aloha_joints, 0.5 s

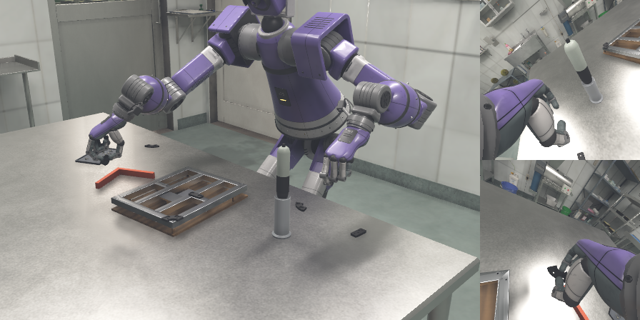R joints 84 15 -43 77 10 -96 66, 661 -136 108, 1 3 -100, 82 -57 -1, 5, tips 18 32 107, 19 60 108, 6 45 63, -10 43 56. L joints 7 61 38 110 67 -73 1, 421 479 143, 0 -1 -100, -100 0 0, 16, tips 17 -25 106, 17 -69 107, 7 -43 74, -10 -40 66. Torso joints 384. Base. Camera 1396 1103 636, -67 -65 -35, -69 72 -1
[0.118, 1.062, 0.671, 1.924, 1.176, -1.269, 0.024, 0.17, 0.017, -0.025, 0.106, 0.017, -0.069, 0.107, 0.007, -0.043, 0.074, -0.010, -0.040, 0.066, 1.466, 0.254, -0.757, 1.339, 0.181, -1.672, 1.159, 0.05, 0.018, 0.032, 0.107, 0.019, 0.060, 0.108, 0.006, 0.045, 0.063, -0.010, 0.043, 0.056, 0.384, 0.000, 0.000, 0.000]

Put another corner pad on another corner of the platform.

[0.117, 1.062, 0.672, 1.927, 1.176, -1.271, 0.026, 0.17, 0.017, -0.025, 0.107, 0.017, -0.069, 0.107, 0.007, -0.043, 0.074, -0.010, -0.040, 0.066, 1.465, 0.255, -0.756, 1.341, 0.182, -1.673, 1.159, 0.00, 0.018, 0.037, 0.104, 0.020, 0.053, 0.104, 0.007, 0.045, 0.063, -0.010, 0.042, 0.056, 0.384, 0.023, 0.071, 0.000]
